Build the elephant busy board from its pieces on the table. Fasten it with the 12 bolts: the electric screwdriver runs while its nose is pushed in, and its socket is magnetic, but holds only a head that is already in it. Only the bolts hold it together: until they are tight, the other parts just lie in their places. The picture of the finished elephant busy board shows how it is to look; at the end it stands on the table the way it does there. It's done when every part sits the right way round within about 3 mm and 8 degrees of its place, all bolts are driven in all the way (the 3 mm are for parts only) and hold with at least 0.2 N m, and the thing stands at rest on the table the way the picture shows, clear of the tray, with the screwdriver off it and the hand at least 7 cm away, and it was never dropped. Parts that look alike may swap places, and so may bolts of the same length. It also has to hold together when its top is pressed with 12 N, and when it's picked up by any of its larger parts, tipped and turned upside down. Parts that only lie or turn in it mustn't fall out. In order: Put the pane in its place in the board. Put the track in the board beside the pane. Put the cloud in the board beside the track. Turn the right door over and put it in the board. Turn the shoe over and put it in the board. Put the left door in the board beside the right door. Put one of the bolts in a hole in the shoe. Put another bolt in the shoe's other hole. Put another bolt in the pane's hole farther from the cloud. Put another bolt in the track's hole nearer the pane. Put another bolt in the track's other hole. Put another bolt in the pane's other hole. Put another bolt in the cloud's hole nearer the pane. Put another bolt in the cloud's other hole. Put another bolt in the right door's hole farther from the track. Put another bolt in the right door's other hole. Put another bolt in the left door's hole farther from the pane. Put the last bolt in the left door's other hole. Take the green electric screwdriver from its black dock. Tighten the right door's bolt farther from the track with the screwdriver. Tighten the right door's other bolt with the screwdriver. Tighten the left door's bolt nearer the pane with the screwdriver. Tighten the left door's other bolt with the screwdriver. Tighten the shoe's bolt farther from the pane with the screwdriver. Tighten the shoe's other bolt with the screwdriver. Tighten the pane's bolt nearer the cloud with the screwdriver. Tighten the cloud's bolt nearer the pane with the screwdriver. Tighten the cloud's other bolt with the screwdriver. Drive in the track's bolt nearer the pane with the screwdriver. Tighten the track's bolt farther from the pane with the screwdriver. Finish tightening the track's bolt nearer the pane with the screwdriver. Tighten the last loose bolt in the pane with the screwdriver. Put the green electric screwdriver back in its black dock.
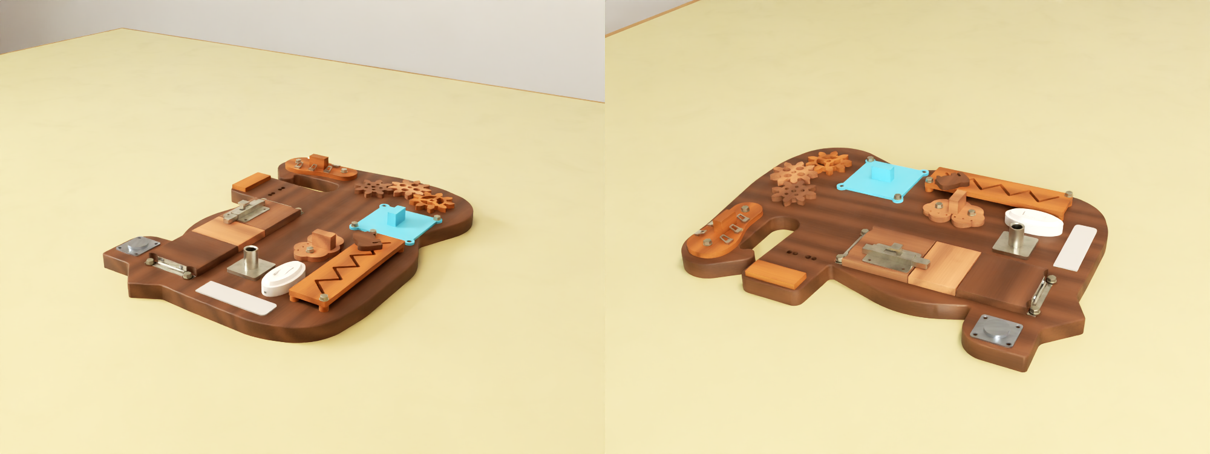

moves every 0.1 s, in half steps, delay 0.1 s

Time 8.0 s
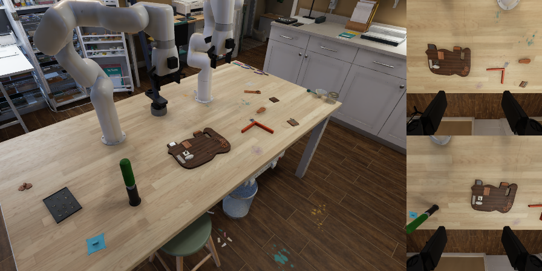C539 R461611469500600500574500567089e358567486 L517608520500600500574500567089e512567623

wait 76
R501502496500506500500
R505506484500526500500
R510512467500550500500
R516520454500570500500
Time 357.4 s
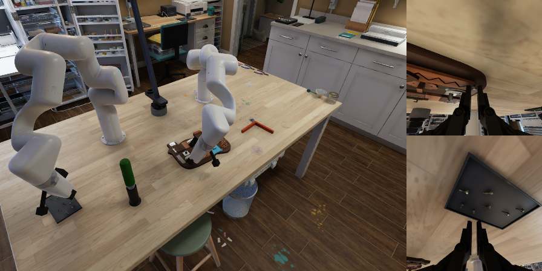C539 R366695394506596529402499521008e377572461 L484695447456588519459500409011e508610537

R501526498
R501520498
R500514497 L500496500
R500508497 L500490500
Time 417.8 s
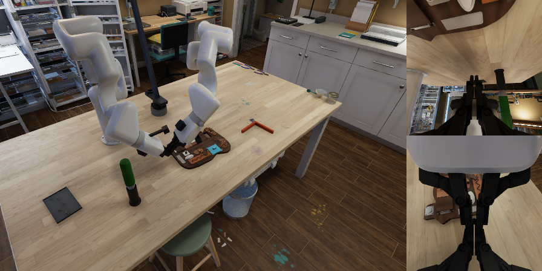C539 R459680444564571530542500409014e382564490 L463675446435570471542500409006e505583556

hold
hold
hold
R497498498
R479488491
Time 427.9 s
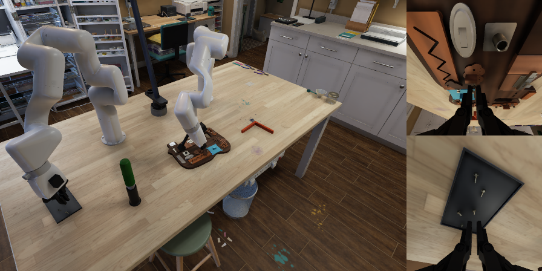C539 R363695389520598494529500596008e374568469 L498695472532592523442500581006e500589550

L500502500
L500502500
L500504500
L500504500
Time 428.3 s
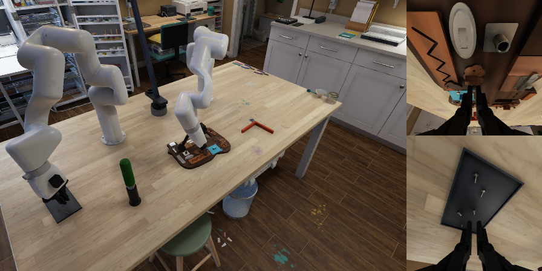C539 R363695389520598494529500596008e374568469 L498695472532592523442500581006e500589550

L500504500
L500504500
L500504500
L500504500
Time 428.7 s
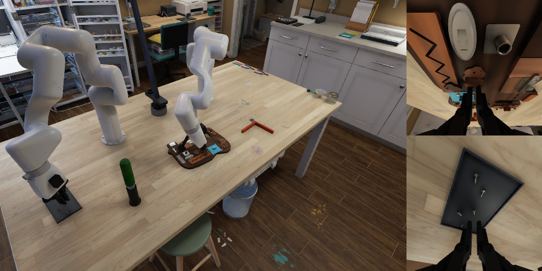C539 R363695389520598494529500596008e374568469 L498696472532592523442500581006e500589550

L500506500
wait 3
L500506503
L500504503
L500504503502500501500
L500500500500500500500
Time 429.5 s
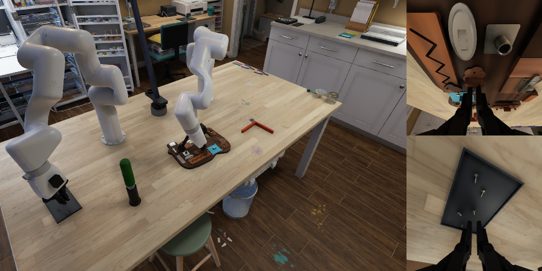C539 R363695389520598494529500596008e374568469 L498696472531592523442500581006e500589550

hold
hold
hold
hold
hold
hold
hold
hold
hold
hold
hold
L500502500
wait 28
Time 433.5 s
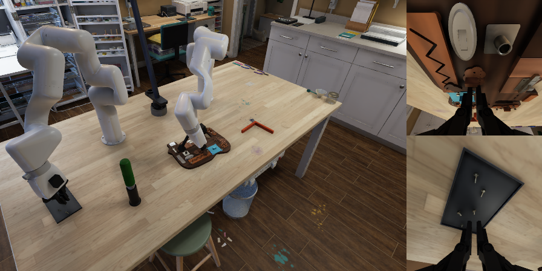C539 R363695389520598494529500596008e374568469 L498696472532592523442500581006e500589550

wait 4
R500510500500502500500
R500520500
R500524503500502500500
R498518499500502500500
R500514500
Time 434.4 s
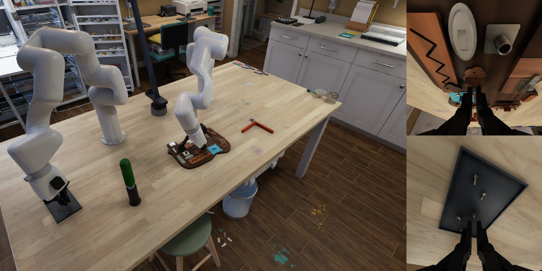C539 R363698389520598494531500595008e374570466 L498696472532592523442500581006e500589550

R501510498
R498506499
hold
R500504500
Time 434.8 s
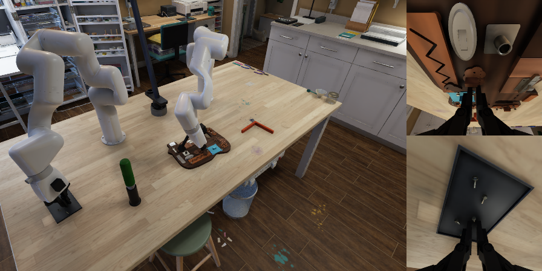C539 R363700389520598494531499595008e374570465 L498696472532592523442500581006e500589550

hold
hold
R500502500
hold
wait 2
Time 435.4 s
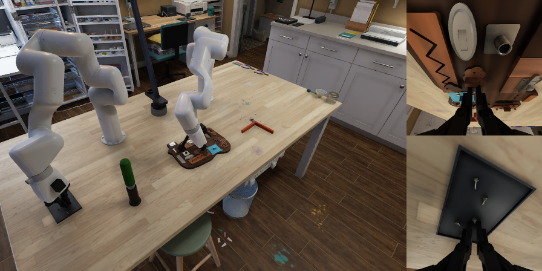C539 R363701389520598494531499595008e374570465 L498696472532592523442500581006e500589550

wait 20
R500502500500500500495
hold
hold
hold
R502500501500500500494
R500496500
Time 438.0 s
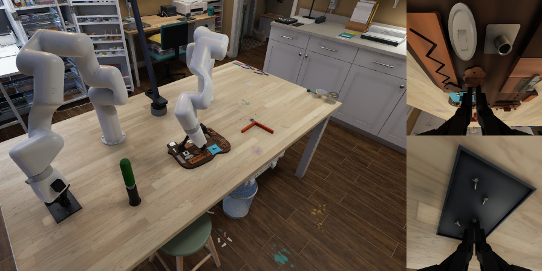C539 R363701389520598494531499595002e374570465 L498696472532592523442500581006e500589550

hold
R498502499
hold
hold
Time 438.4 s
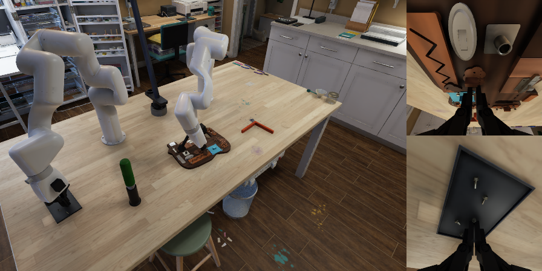C539 R363701389520598494531499595002e374570465 L498696472532592523442500581006e500589550

hold
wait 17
L500502500500500500514
L500502500500500500505
hold
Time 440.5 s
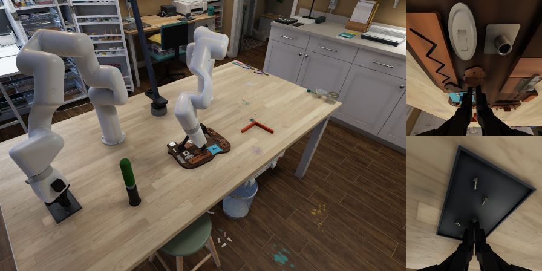C539 R363701389520598494531499595002e374570465 L498696472532592523442500581009e500589550

hold
R502494501500498500500
R506470505497490500500
R513452510493474499500
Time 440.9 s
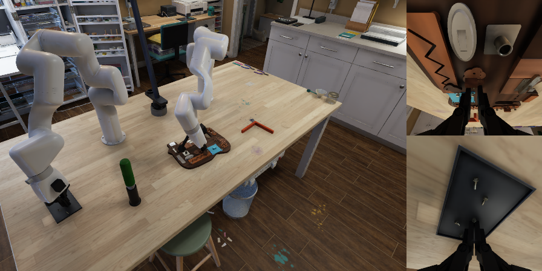C539 R363700389520598495530499595002e374569467 L498696472532592523442500581011e500589550

R524452524484446500500
R540470547480420499500 L500498500
R547480553474408500500 L500490500
R551486555474402500500 L498478499500498500500
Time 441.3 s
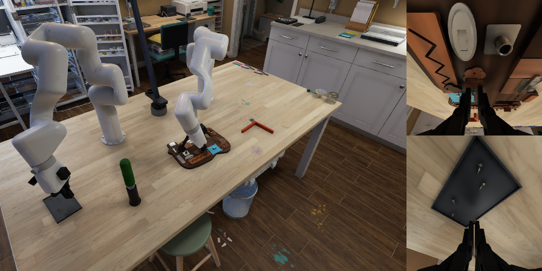C539 R369692396523597492488511599002e375565480 L498696472532592523442500581011e500589550

R552492557474402500500 L498464499497494500500
R549496554472404500500 L497460495493480499500
R547496547470404499500 L492468491480452499500
R549496541470404499500 L486482489472426500500
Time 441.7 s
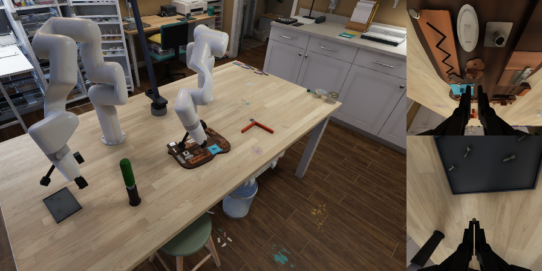C539 R380690408529595491424529558002e376564491 L497689471528593522429505571011e500586553

R551492533468404498500 L483486486466412501500
R554490525467406497500 L481486485468408502500
R556488519467406497500 L480484484469408506500
R559488516465406495500 L480484484473408509500
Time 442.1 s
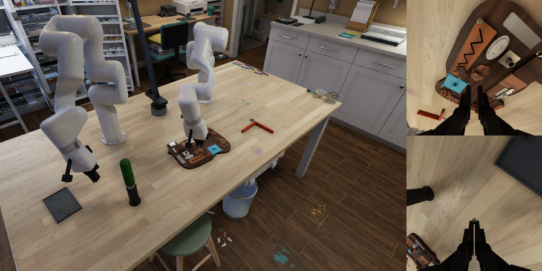C539 R390688413536593491407536498002e375564497 L494686468517597515403514520011e500582556

R563486517464406494500 L479482481476406511500
R571484520462406493500 L478484480478402515500
R575482521462408490500 L479482481481404521500
R580482528463408489500 L478482480486406524500
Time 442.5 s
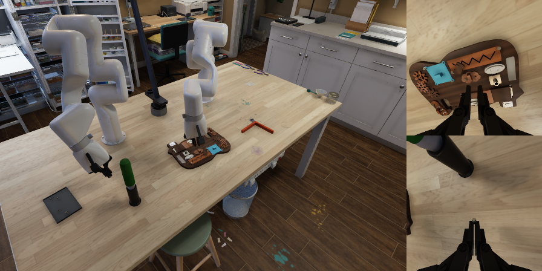C539 R405685417546589495438528427002e374564500 L489682464499600503416501446011e500579560

R587480538461406485500 L477478477490404528500
R587480548464412481500 L475480477495408532500
R588480557469418478500 L471476475497410539500
R588478560476428479500 L470474474501414544500
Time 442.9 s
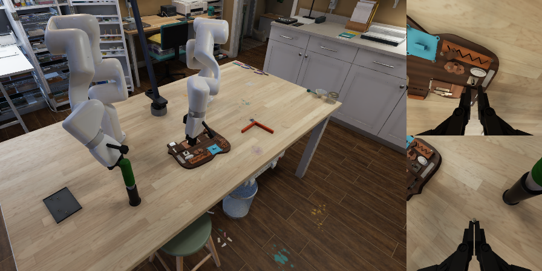C539 R421681425555583504490511401002e371564502 L484678460482598493461486409011e500578563

R590478566483434476500e501500498 L467472471507414552500
R591478562490446477500 L458466469510422559500
R595482547499462482500 L458464466509438563500
R598486531506474487500 L456466465504454562500
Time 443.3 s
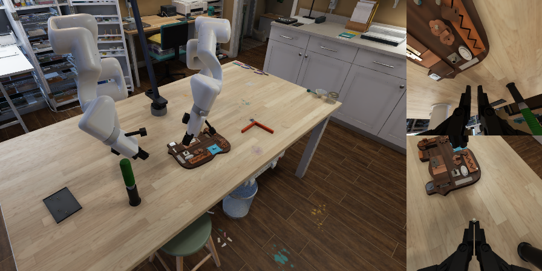C539 R443676438563575523535498407002e372564500 L475671453451584478529492405011e504577563

R584500520507486491500 L458482466501474547500
R569514516505492494500 L457500471498488532500
R546522513502498497500 L464516481
R528522510 L476522489
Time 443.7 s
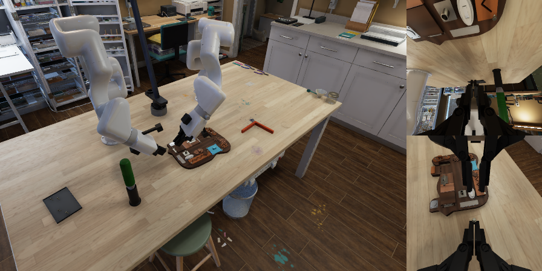C539 R456677442564571530543500410002e379564492 L468669447436571471542501409011e506580559

R513516506 L484514495499500502500
R508510503 L491510498
R504504501 L497506500
R503502502 L498502499
